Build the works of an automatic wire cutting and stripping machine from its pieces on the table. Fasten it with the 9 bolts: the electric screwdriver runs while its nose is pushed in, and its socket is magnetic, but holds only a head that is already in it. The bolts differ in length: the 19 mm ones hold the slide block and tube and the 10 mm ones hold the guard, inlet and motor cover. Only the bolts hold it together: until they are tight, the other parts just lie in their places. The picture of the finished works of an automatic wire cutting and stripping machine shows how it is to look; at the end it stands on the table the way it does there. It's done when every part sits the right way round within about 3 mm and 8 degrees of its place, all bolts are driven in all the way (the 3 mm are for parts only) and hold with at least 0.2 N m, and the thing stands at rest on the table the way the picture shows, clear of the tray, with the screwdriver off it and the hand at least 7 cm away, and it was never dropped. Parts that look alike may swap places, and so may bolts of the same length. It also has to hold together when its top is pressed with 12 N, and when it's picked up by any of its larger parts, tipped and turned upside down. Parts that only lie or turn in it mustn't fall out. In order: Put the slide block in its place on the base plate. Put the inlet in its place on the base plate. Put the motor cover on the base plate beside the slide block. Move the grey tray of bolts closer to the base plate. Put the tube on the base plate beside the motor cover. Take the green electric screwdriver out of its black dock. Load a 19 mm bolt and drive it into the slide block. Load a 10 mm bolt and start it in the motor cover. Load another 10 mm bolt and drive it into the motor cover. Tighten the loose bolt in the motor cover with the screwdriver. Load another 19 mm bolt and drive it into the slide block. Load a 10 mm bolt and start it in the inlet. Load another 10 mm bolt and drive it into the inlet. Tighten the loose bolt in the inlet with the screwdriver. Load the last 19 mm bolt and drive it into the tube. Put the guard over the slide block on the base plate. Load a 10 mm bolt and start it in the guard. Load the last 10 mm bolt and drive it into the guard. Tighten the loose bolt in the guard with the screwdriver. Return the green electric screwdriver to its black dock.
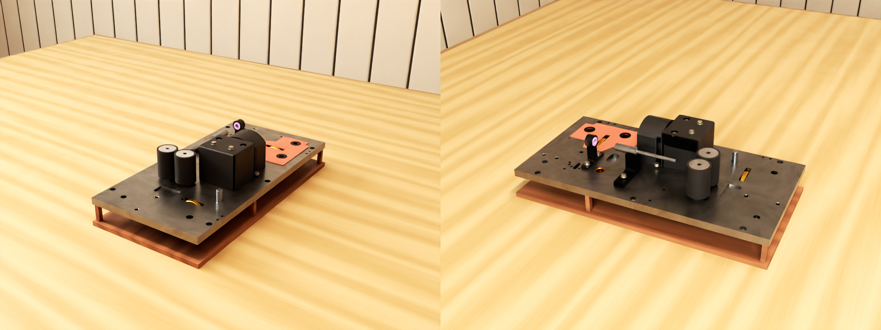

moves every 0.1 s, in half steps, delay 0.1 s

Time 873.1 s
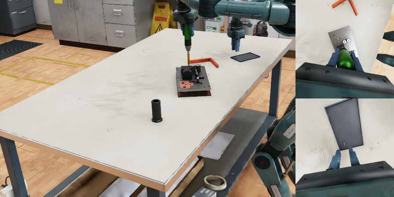C525 R618685786500600500540501408026e685597780 L543636711515597521584499445034e557584627

L500500500
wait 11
L500498500
L501494503
L502492504
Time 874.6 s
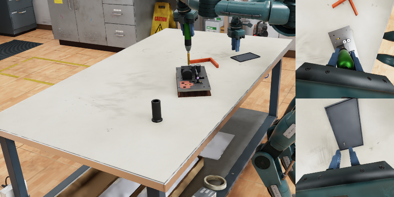C525 R618685786500600500540501408026e685597780 L543636711515597521584499445034e557584628

hold
L500498500
L498502499
L498502499
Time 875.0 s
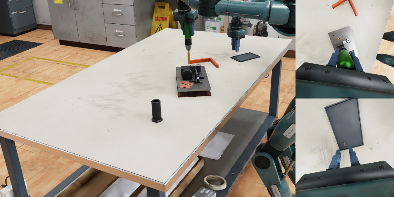C525 R618685786500600500540501408026e685597780 L543636712515597521583499445034e557584628

L500500500
hold
hold
hold
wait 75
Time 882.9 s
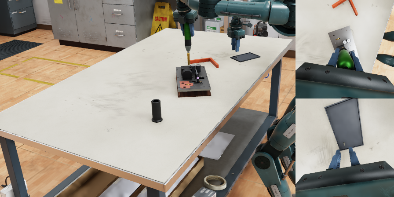C525 R618685786500600500540501408026e685597780 L543636712515597521584499445034e557584628

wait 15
L500500500
hold
L500500500
hold
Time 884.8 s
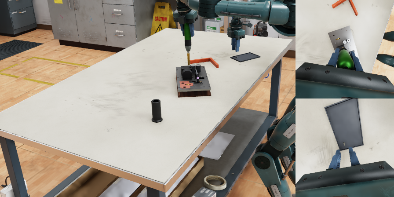C525 R618685786500600500540501408026e685597780 L543637712515597521584499445034e557584628

hold
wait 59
L500500500
hold
L501502498
